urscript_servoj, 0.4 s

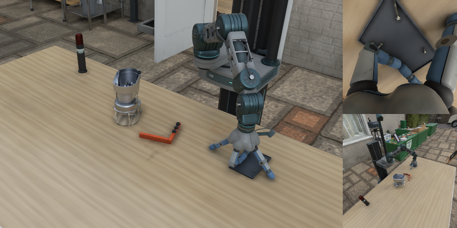R joints 8 -58 55 80 0 45 52, 521 333 -5, 0 0 -100, 100 -4 0, 0, tips 0 -9 128, 124 0 138, 0 9 127, -124 0 138. Torso joints 559. Base. Camera 1530 742 888, -68 -49 -54, -60 80 3
servoj([0.1392, -1.0147, 0.9533, 1.4018, -0.0004, 0.7845, 0.9119])
rq_move(255)
set_thumb([0.000, -0.009, 0.128])
set_index([0.124, 0.000, 0.138])
set_middle([0.000, 0.009, 0.127])
set_ring([-0.124, 0.000, 0.138])
set_torso([0.559])
set_base([0.000, 0.000, 0.0000])

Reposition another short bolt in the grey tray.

servoj([0.1423, -1.0180, 0.9590, 1.4071, -0.0052, 0.7745, 0.9152])
rq_move(247)
set_thumb([0.000, -0.011, 0.127])
set_index([0.122, 0.000, 0.139])
set_middle([0.000, 0.012, 0.127])
set_ring([-0.123, 0.000, 0.139])
set_base([0.000, 0.000, -0.0001])
